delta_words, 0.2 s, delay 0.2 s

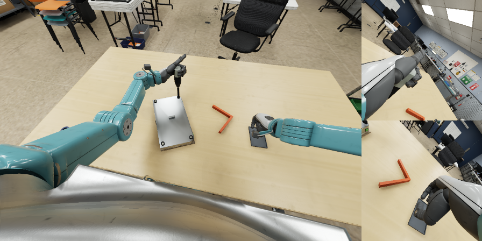R 324 506 263, -1 100 0, 20 0 98, 3, tips 18 34 106, 18 60 108, 7 44 74. L 38 382 500, 93 -3 -36, -36 -1 -93, 0, tips 66 -95 80, 22 -37 73, 5 -35 71. Base. Head 12 58. Camera 1369, 0 85 53, 100 0 0

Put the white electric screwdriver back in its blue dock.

R away 1 tipaway 0 open 1t500500501i500500500m500500499 L left 1 up 2 near 1 tipnear 1 tipright 1t498499500i500498494m500497492
